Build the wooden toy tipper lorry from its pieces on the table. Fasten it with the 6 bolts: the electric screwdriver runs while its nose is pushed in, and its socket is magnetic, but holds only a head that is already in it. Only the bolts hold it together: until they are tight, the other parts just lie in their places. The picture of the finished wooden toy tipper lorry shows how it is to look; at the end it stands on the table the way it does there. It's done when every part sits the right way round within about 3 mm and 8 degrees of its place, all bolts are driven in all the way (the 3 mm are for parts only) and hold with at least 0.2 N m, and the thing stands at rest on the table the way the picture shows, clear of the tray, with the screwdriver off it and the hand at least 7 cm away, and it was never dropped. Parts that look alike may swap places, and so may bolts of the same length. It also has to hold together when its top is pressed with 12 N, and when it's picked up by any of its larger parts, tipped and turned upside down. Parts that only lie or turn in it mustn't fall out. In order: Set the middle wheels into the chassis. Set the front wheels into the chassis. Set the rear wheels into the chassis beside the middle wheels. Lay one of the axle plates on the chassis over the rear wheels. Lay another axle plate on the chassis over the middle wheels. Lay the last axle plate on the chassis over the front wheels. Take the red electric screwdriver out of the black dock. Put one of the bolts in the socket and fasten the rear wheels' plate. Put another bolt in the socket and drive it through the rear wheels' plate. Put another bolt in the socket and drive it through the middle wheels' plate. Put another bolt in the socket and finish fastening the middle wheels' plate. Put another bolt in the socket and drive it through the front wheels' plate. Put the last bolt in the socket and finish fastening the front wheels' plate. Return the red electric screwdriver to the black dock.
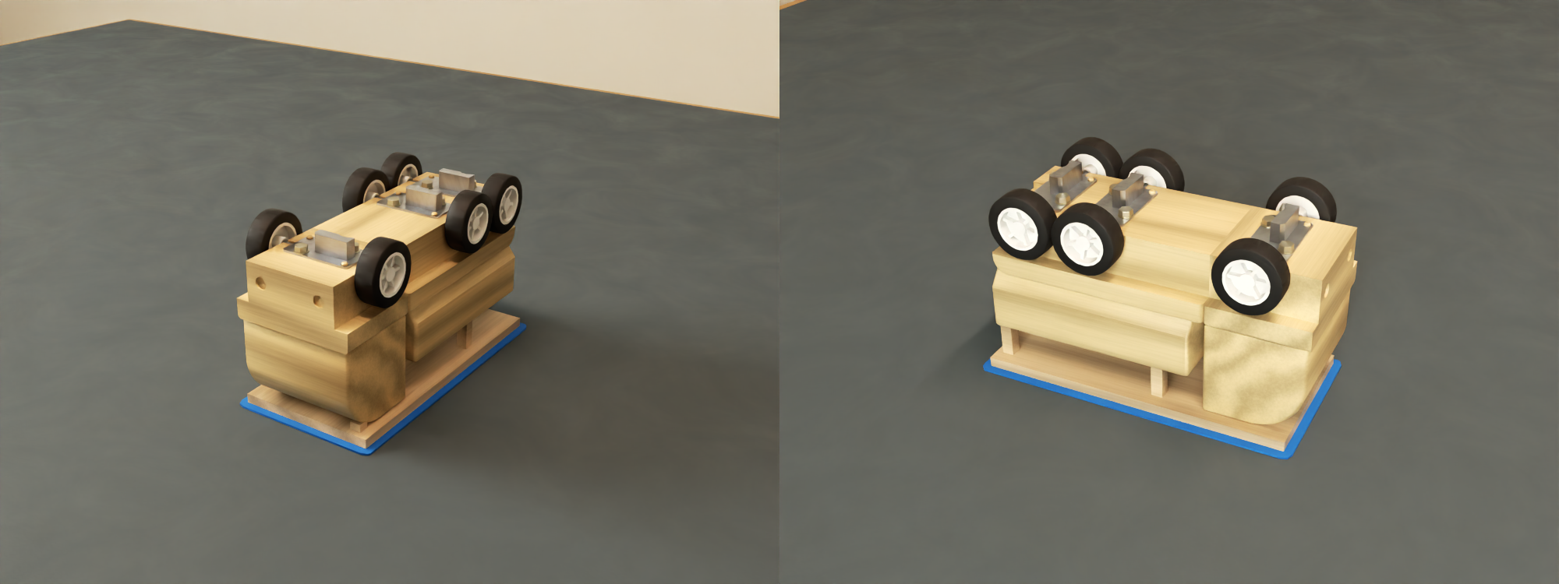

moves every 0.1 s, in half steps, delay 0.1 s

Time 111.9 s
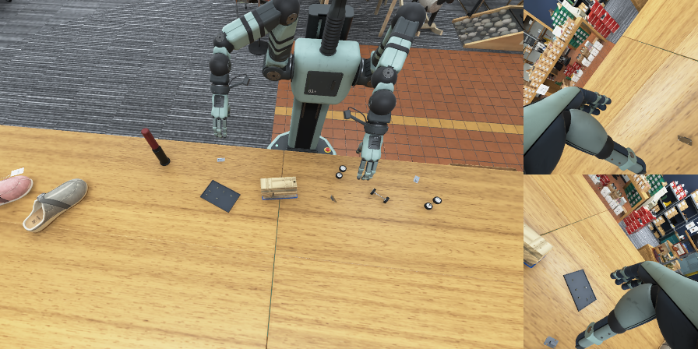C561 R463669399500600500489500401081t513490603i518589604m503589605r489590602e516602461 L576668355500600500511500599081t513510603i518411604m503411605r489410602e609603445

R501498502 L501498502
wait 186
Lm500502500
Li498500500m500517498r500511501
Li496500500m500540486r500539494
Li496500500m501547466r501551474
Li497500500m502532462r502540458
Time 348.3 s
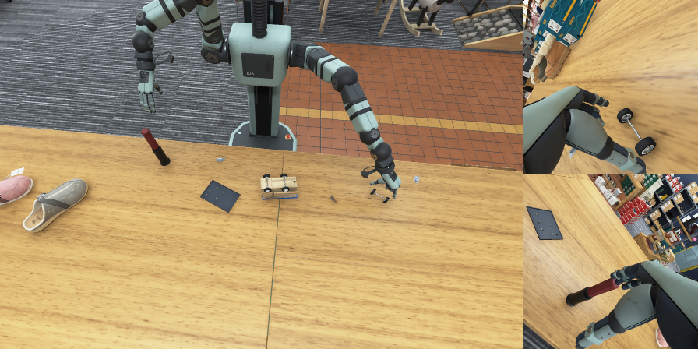C561 R393669429500600500488500401081t513490603i518589604m503589605r489590602e445602491 L621726359500600501423499564061t512510603i512411604m505464562r492466555e572651437

L500510503
hold
hold
hold
hold
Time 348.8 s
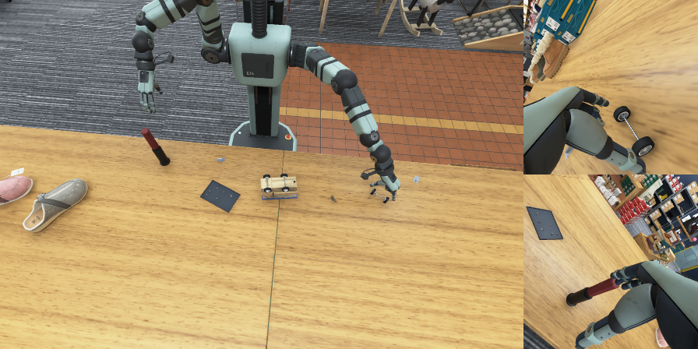C561 R393669429500600500488500401081t513490603i518589604m503589605r489590602e445602491 L621729359500600501423499564061t512510603i512411604m505464562r492466555e573654436

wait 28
L498512501
L498528501497500500500
L498534504
L498526504
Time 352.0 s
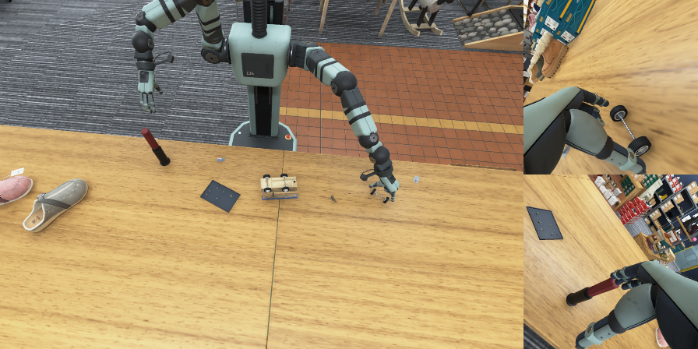C561 R393669429500600500488500401081t513490603i518589604m503589605r489590602e445602491 L621732358500600500423500564061t512510603i512411604m505464562r492466555e573656436

L498514504
hold
hold
L498498501t500499500i500501500
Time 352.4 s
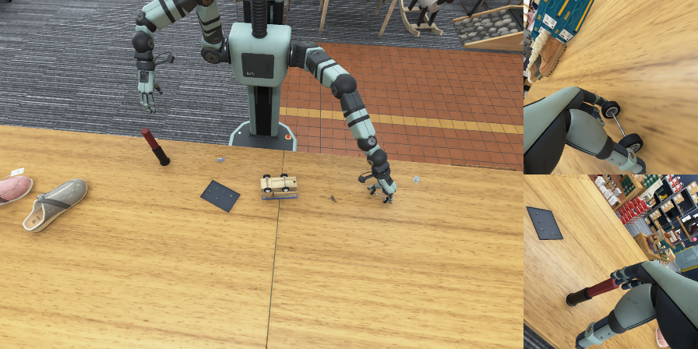C561 R393669429500600500488500401081t513490603i518589604m503589605r489590602e445602491 L621736359500600500423500564061t512510603i512411604m505464562r492466555e573658435

Lt500496501i500504501
Lt500493501i500507501
Lt500492501i500509501
Li500507500
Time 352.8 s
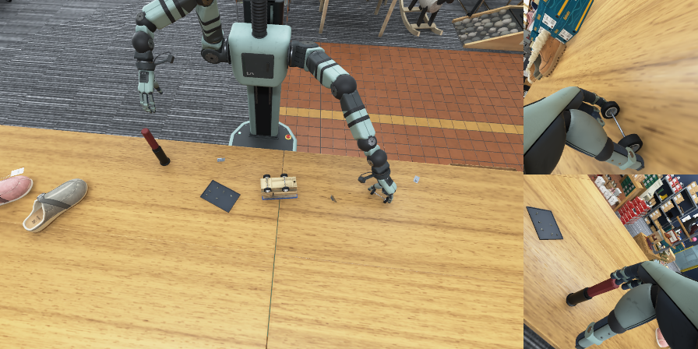C561 R393669429500600500488500401081t513490603i518589604m503589605r489590602e445602491 L621736358500600500423500564052t513505604i512417605m505464562r492466555e573658435

Lt500495500i500506500
Lt500498501i500504501
Lt500491501i500510501m500500499r500500499
Lt500484501i501516501m500500497r500500497
Lt500481500i501518500
